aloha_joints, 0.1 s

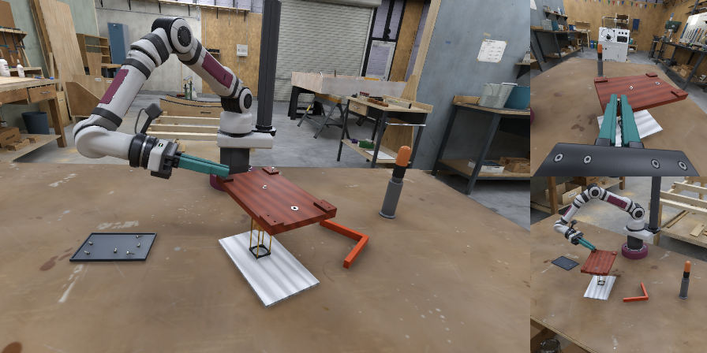R joints 37 54 85 7 127 -13, 371 -46 193, 0 97 -24, 100 0 0, 6. Camera 910 -54 407, -91 16 -38, 15 99 7
[0.650, 0.934, 1.491, 0.120, 2.215, -0.224, 0.07]

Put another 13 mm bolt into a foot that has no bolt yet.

[0.650, 0.937, 1.491, 0.121, 2.213, -0.224, 0.00]
